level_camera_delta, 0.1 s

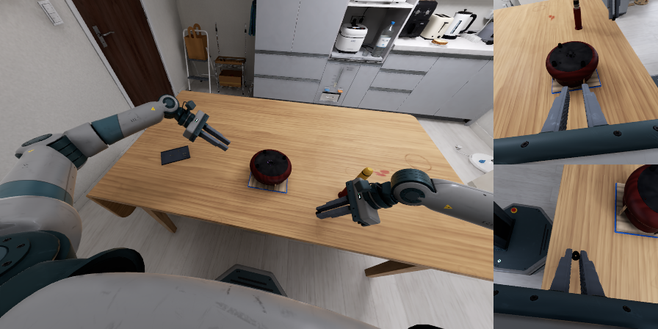R 265 564 234, -50 86 11, 21 0 98, 15. L -90 499 509, 78 60 -16, -20 0 -98, 25. Base. Camera 1430, 0 78 63, 100 0 0

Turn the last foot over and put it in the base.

R438481509504500520493 L467483475493500466503 B500500500
